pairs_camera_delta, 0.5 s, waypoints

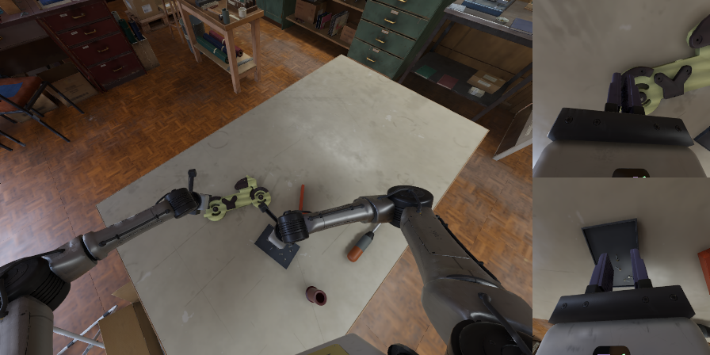R 36 205 649, -22 39 90, 58 -69 44, 30. L -251 89 727, 6 6 100, 99 12 -7, 6. Base. Head -16 62. Camera 731, 0 -47 -88

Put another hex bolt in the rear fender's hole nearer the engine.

R: position x=-14 y=+27 z=+22 rotation rx=+4.0 ry=-2.6 rz=-4.9 | L: position x=+0 y=+0 z=+0 grip=-6 | base forward=+0 left=+0 turn_left=+0.0
